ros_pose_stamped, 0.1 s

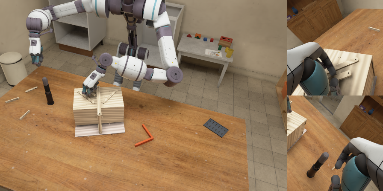R 565 -427 275, 0 0 -100, 94 34 0, 8, tips 24 38 133, 26 78 136, 9 54 92. L 605 -48 175, -3 -9 -100, -96 27 1, 1, tips 24 -42 133, 27 -72 136, 9 -55 80. Base. Camera 1588 532 1150, -74 -17 -65, -29 95 8
right_pose: {position: {x: 0.5646, y: -0.4270, z: 0.2747}, orientation: {x: 0.574, y: 0.819, z: 0.001, w: 0.002}}
right_gripper: {position: 0.0079}
right_thumb: {thumb_x: 0.0239, thumb_y: 0.0379, thumb_z: 0.1334}
right_index: {index_x: 0.0263, index_y: 0.0784, index_z: 0.1357}
right_middle: {middle_x: 0.0088, middle_y: 0.0540, middle_z: 0.0924}
left_pose: {position: {x: 0.6049, y: -0.0480, z: 0.1747}, orientation: {x: 0.605, y: -0.795, z: 0.025, w: 0.039}}
left_gripper: {position: 0.0011}
left_thumb: {thumb_x: 0.0245, thumb_y: -0.0419, thumb_z: 0.1334}
left_index: {index_x: 0.0268, index_y: -0.0716, index_z: 0.1361}
left_middle: {middle_x: 0.0090, middle_y: -0.0552, middle_z: 0.0799}
base: {forward: 0.0000, left: 0.0000, turn_left: 0.000}

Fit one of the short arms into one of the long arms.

right_gripper: {position: 0.0081}
right_thumb: {thumb_x: 0.0241, thumb_y: 0.0382, thumb_z: 0.1334}
right_middle: {middle_x: 0.0089, middle_y: 0.0540, middle_z: 0.0925}
left_pose: {position: {x: 0.6049, y: -0.0490, z: 0.1711}, orientation: {x: 0.605, y: -0.795, z: 0.025, w: 0.039}}
left_gripper: {position: 0.0000}
left_thumb: {thumb_x: 0.0252, thumb_y: -0.0461, thumb_z: 0.1314}
left_index: {index_x: 0.0273, index_y: -0.0677, index_z: 0.1341}
left_middle: {middle_x: 0.0090, middle_y: -0.0552, middle_z: 0.0794}
